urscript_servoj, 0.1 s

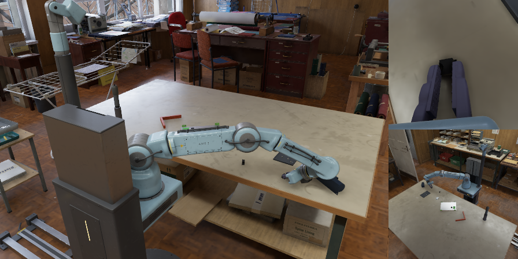R joints 58 76 -13 42 -3 135 -13, 443 -477 778, 26 77 -58, 95 -32 0, 16. Torso joints 431. Base. Camera -694 -743 1543, 75 49 -44, 54 -84 -2
servoj([1.0097, 1.3308, -0.2259, 0.7277, -0.0456, 2.3605, -0.2291])
rq_move(200)
set_torso([0.431])
set_base([0.000, 0.000, 0.0000])

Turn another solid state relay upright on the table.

servoj([1.0088, 1.3286, -0.2268, 0.7315, -0.0427, 2.3557, -0.2289])
rq_move(223)
